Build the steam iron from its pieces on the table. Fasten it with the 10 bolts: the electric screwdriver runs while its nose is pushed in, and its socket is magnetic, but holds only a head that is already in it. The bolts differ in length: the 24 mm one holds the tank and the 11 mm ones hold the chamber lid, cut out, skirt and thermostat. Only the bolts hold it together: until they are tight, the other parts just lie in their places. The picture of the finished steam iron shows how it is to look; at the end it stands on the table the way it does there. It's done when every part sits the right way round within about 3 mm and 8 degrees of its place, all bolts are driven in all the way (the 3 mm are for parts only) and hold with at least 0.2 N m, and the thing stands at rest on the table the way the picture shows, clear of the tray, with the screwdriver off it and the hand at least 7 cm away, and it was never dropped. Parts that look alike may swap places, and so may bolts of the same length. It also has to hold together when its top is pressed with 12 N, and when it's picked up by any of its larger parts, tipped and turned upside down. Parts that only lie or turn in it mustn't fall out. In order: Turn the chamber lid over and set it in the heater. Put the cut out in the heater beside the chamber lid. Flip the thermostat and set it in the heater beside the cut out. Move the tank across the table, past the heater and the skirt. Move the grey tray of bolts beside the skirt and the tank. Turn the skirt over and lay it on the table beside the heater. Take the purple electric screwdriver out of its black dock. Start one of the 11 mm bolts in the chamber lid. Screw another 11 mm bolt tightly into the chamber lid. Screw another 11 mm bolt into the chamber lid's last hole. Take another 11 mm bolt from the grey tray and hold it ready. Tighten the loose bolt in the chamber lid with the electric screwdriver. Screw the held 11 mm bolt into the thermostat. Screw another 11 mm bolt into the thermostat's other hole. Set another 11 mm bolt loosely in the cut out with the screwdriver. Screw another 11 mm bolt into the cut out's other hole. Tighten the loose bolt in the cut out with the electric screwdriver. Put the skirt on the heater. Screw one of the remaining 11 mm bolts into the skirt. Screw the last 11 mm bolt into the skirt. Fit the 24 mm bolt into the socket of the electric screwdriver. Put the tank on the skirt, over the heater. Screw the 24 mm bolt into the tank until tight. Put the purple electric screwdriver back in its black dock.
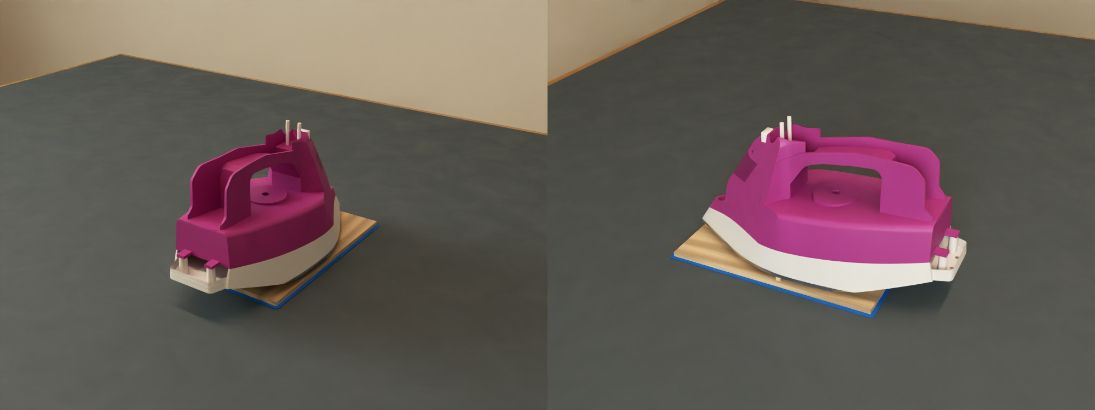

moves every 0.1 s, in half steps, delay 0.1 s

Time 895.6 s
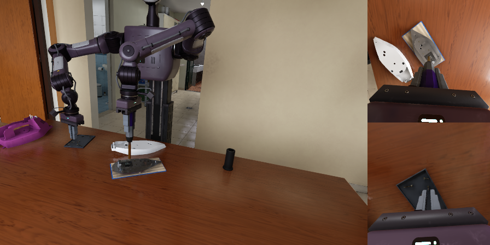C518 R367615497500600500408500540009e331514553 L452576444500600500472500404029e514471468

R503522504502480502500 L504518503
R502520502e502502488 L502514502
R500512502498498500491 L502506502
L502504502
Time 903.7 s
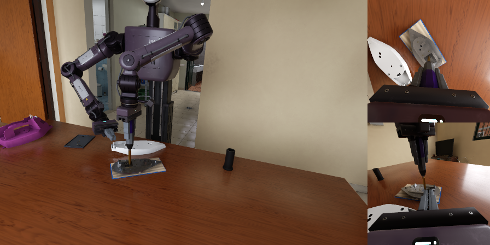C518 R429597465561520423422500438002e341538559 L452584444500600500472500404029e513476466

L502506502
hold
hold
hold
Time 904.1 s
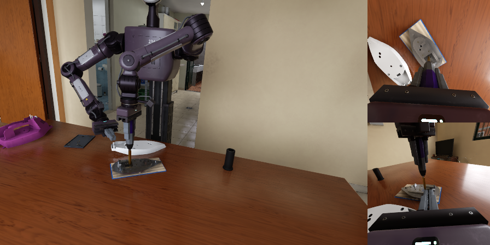C518 R429597465561520423422500438002e341538559 L452584444500600500472500404029e513476466

L502506502
hold
L502506502
hold
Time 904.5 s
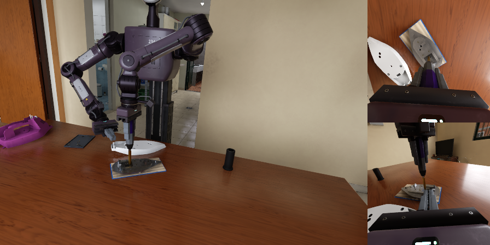C518 R429597465561520423422500438002e341538559 L452584444500600500472500404029e513476466

L502506502
hold
L502506502
hold
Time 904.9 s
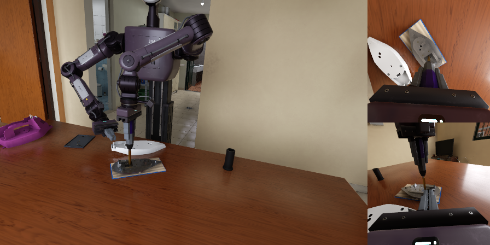C518 R429597465561520423422500438002e341538559 L452584444500600500472500404029e513476466

L502506502
hold
hold
hold
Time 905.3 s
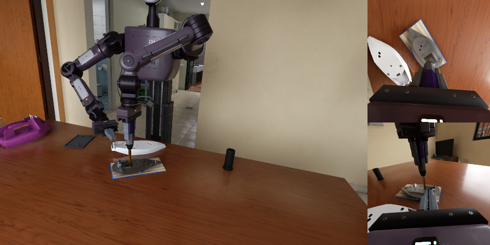C518 R429597465561520423422500438002e341538559 L452584444500600500473500404029e513476466

hold
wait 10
L502502502
L502492502e496492501
L502482502
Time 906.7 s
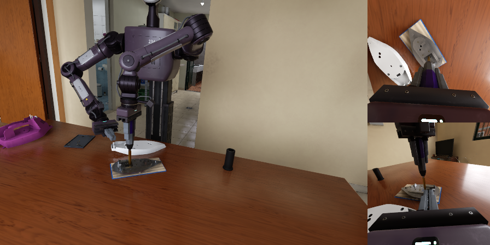C518 R429597465561520423422500438002e341538559 L452584444500600500472500404029e513476466

L501470504
L491454511
L473446526
L457444540
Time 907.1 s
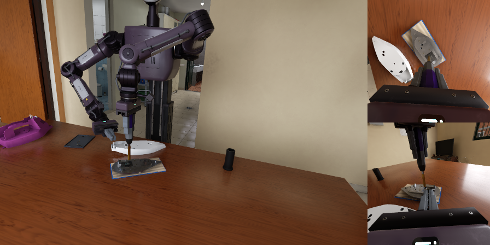C518 R429597465561520423422500438002e342537559 L451577446500600500472500404029e514472467

L448442547
L444442552e461470511
L444440552
L448444551
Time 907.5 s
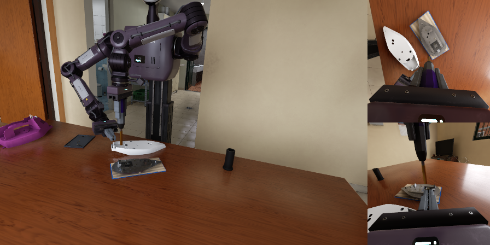C518 R429597465561520423422500438002e342537559 L439565456500600500472500404029e508466469

L454452545
L464462535
L475472526
L486482514
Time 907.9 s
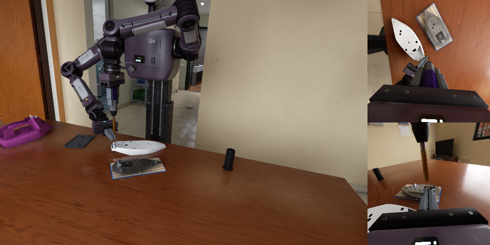C518 R429597465561520423422500438002e342537559 L430556465500600500472500404029e501462472

L497490506
hold
hold
R502498502
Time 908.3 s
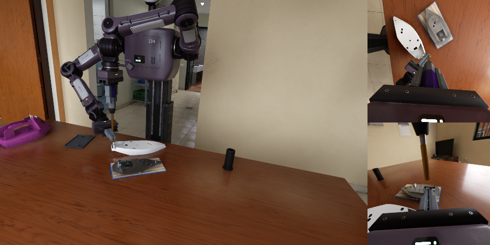C518 R429597465561520423422500438002e342537559 L428554466500600500472500404029e499461472

L502498502
R502498502500500500509
hold
hold
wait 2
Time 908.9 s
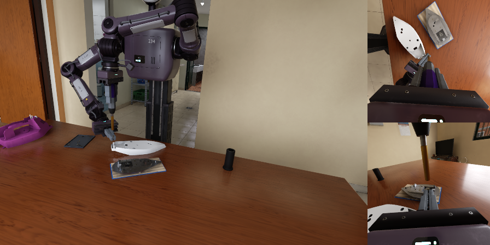C518 R429597465561520423422500438002e342537559 L428554466500600500472500404029e499461472

R502498502500500500509
hold
R502500502500500500509
hold
hold
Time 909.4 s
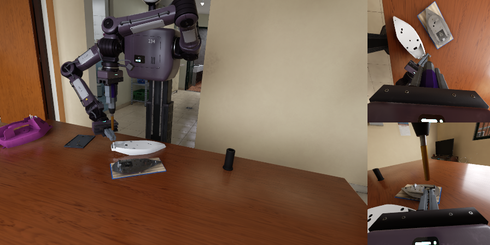C518 R429597465561520423422500438003e342537559 L428554466500600500472500404029e499461472

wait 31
L502500502
L506512499
L508524499
L508524499
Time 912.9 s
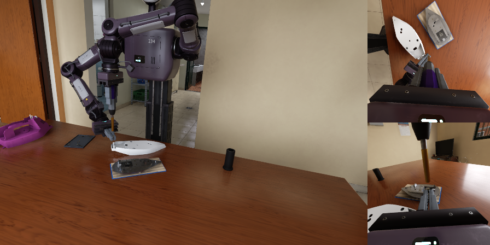C518 R429597465561520423422500438003e342537559 L429557466500600500472500404029e499462472

L506518499
R502496502 L504510499e494502501
L502506502
L503502504
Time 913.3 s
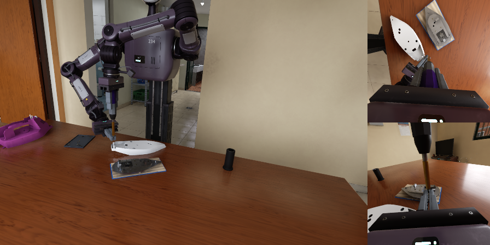C518 R429596465561520423422500438003e342537559 L429561465500600500472500404029e499464471

L502504502
R502498500 L502506502
R502496500496500499500 L504506501
R504494499491500495509
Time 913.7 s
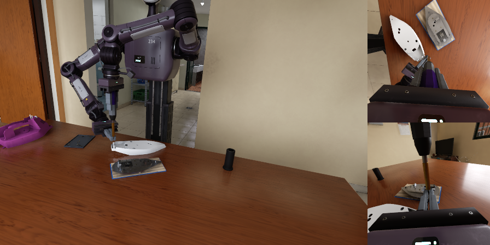C518 R429597465561520423422500438003e341537559 L429562465500600500472500404029e498464471

R504494499489500491500
R504494499486500488500
R502494500484500488500
R504496499485500490500 L502502502
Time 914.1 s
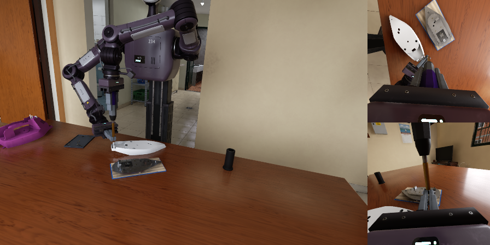C518 R429597465562510422422501438003e344540559 L429562465500600500472500404029e499464471

R504496499487500490500
hold
hold
R502496502498500500500
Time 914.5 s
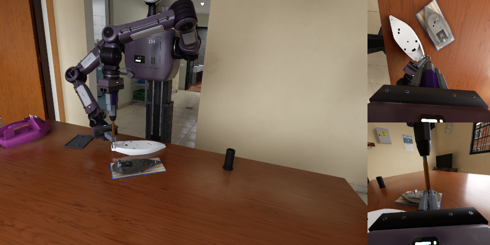C518 R429597464562501422422500438003e347544559 L429562465500600500472500404029e498465471

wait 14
L503502504
L503506504
L503508504
hold
hold
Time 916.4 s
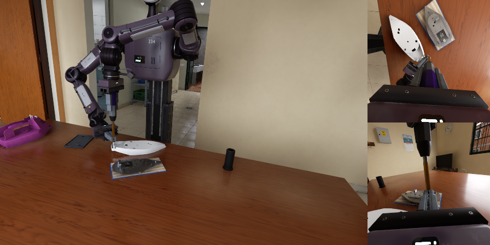C518 R429597464562501422422500438003e347544559 L429563465500600500472500404029e498465471

hold
hold
hold
hold
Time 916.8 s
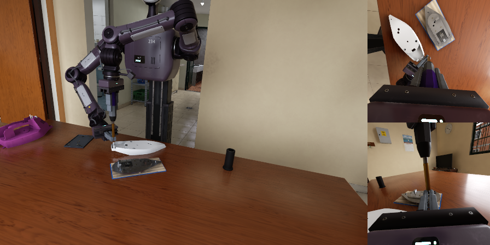C518 R429597464562501422422500438003e347544559 L429563465500600500472500404029e498465471

hold
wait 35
L503500504
L503496504
R502496502498500498514 L503496504
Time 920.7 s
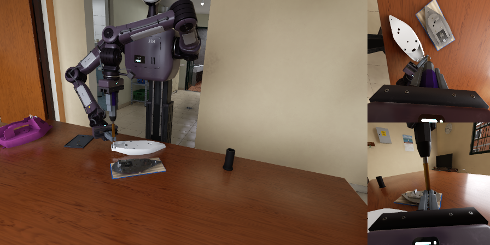C518 R429597464562501422422500438003e347544559 L429563465500600500472500404029e498465471

R502498502500500498512 L503498504
R502498502500500500500
hold
hold
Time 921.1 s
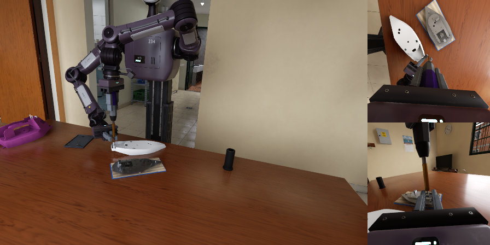C518 R429596464562500422422500438015e347544559 L429562465500600500472500404029e498465471

hold
R497504510 L502494502
R487506522 L502490502
R480506529 L502486502
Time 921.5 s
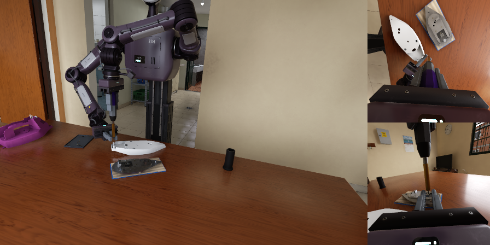C518 R429597465562500422422500438015e347544560 L429562465500600500472500404029e498465471

R480504529 L502486502
R483504522507500495500 L507492495
R484504514526502482500 L520504481
R481504509546506470500 L533514463
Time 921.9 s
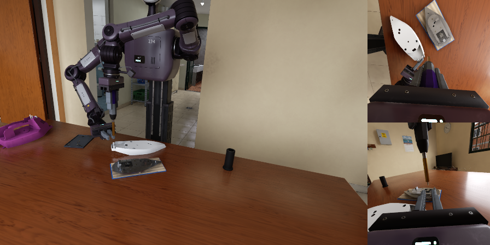C518 R424598471562502422422506438015e344542564 L430561464500600500472500404029e499464471

R473508510567508459500 L543520448
R469510512578512451497 L551524441
R466510517582520447509 L556528434e527512494
R464510519584526446500 L552532437
